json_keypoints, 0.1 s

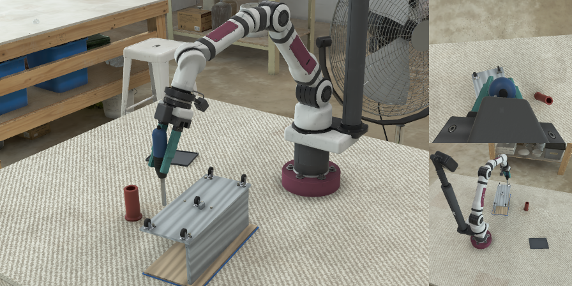R 557 -72 268, 42 -8 -91, -18 -98 0, 32. Camera 1475 824 887, -71 -57 -41, -61 79 -3
{"arm": {"points": [507.2, -62.4, 376.4, 561.9, -46.3, 267.5, 552.4, -97.8, 267.8]}}

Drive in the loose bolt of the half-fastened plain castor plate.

{"arm": {"points": [519.4, -21.2, 381.0, 571.6, -14.6, 272.7, 570.3, -34.9, 272.8]}}
